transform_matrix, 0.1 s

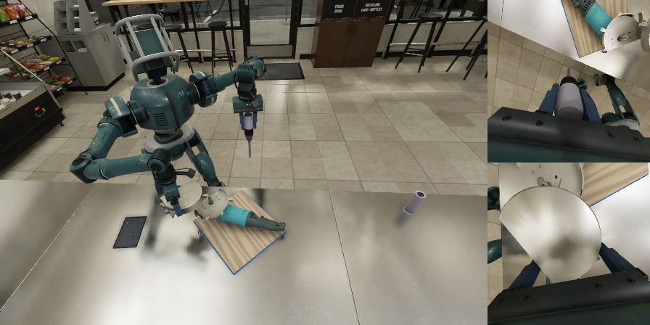R 518 -196 937, 0 -1 -100, 97 -23 1, 103. L 493 177 1103, 0 0 -100, -53 -85 0, 38. Base. Camera 1137 -291 1618, -62 41 -67, 60 80 -6
right matrix: 0.228 0.974 0.005 0.518 0.974 -0.228 -0.006 -0.196 -0.005 0.006 -1.000 0.937; gripper: 0.103
left matrix: 0.848 -0.530 0.003 0.493 -0.530 -0.848 -0.004 0.177 0.005 0.001 -1.000 1.103; gripper: 0.038
base: 0.000 0.000 0.000

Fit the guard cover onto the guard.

right matrix: 0.225 0.974 0.005 0.532 0.974 -0.225 0.001 -0.149 0.002 0.005 -1.000 0.935; gripper: 0.094
left matrix: 0.848 -0.530 0.004 0.493 -0.530 -0.848 -0.004 0.177 0.005 0.002 -1.000 1.106; gripper: 0.000
